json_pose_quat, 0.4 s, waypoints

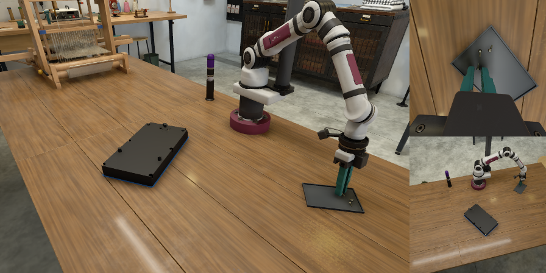R 125 451 18, 1 9 -100, 99 -13 0, 12. Camera 803 615 538, -57 -64 -52, -75 66 1
{"arm": {"position": [0.125, 0.451, 0.018], "rotation": [0.030, -0.751, -0.659, -0.031], "gripper": 0.012}}

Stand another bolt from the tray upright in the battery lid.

{"arm": {"position": [0.124, 0.451, 0.014], "rotation": [0.030, -0.751, -0.659, -0.030]}}
